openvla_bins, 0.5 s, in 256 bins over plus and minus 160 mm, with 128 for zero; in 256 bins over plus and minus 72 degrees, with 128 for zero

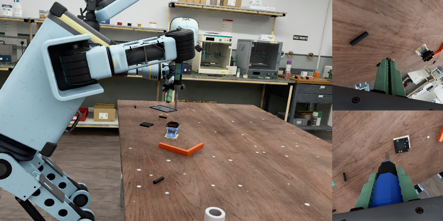R 53 -149 1330, -8 97 23, -17 21 -96, 33. L 11 -55 1603, -16 87 -47, 47 -35 -81, 2. Base. Camera 422, 7 -97 -23

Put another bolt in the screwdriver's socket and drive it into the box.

128 128 128 128 128 128 3 136 142 80 93 182 91 1 128 128 128
